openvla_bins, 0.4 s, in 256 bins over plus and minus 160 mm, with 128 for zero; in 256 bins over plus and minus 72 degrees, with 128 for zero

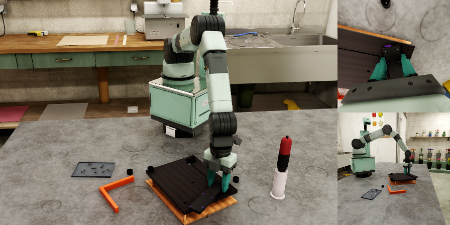R 163 237 1072, 0 91 41, 81 24 -53, 40. Camera 712, 0 -92 -40

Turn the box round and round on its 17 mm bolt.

129 128 129 128 137 132 82
